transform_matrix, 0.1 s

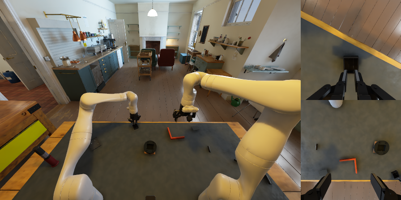R 426 -226 319, 0 0 -100, 0 100 0, 85. L 628 160 77, -1 0 -100, 46 -89 -1, 17. Camera -72 0 843, 82 0 -58, 0 -100 0
right matrix: -1.000 -0.002 -0.002 0.426 -0.002 1.000 0.000 -0.226 0.002 0.000 -1.000 0.319; gripper: 0.085
left matrix: 0.888 0.460 -0.008 0.628 0.460 -0.888 0.002 0.160 -0.006 -0.005 -1.000 0.077; gripper: 0.017

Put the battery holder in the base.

right matrix: -1.000 -0.001 -0.002 0.426 -0.001 1.000 0.000 -0.226 0.002 0.000 -1.000 0.319
left matrix: 0.888 0.460 -0.003 0.629 0.460 -0.888 0.000 0.160 -0.002 -0.002 -1.000 0.060; gripper: 0.016
